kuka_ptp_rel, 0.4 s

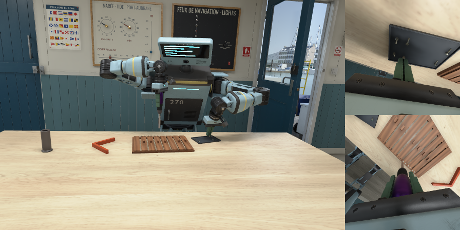R joints 147 47 -93 124 112 -93 15, 404 -185 962, 0 0 -100, 88 -48 0, 34. L joints 119 36 -96 112 106 -84 -90, 393 115 786, -36 -10 -93, 29 -96 -1, 2. Torso joints 309. Base. Camera 1620 -242 1194, -97 11 -23, 10 99 4

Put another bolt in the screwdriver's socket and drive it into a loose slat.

R: PTP_REL {A1 -0.94, A2 -5.88, A3 1.16, A4 -2.02, A5 0.20, A6 0.74, A7 -1.97}
R: GRIP(0.0)
L: PTP_REL {A1 1.30, A2 2.82, A3 -0.27, A4 0.45, A5 3.34, A6 4.23, A7 24.50}
L: GRIP(0.0)
SET_torso({t1 2.4})
